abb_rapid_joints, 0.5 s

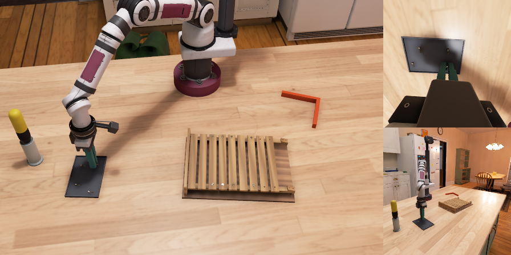R joints 46 57 73 -15 58 40, 348 -361 24, 0 0 -100, -98 20 0, 6. Camera 1131 -171 995, -67 9 -74, 13 99 0
MoveAbsJ [46.0,57.4,73.0,-15.5,57.9,40.1], vmax, fine, tool0;
g_MoveTo 6.1;

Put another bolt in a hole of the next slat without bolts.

MoveAbsJ [46.1,57.2,73.2,-15.5,58.0,59.1], vmax, fine, tool0;
g_MoveTo 3.7;
